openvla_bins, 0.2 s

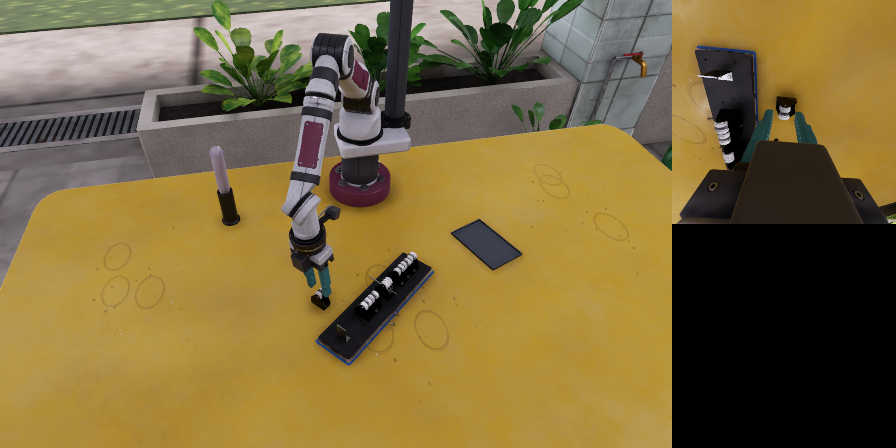R -36 132 1030, 11 68 72, -76 -41 50, 32. Camera 860, -2 -73 -68

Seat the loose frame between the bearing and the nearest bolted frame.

128 128 128 118 120 135 101
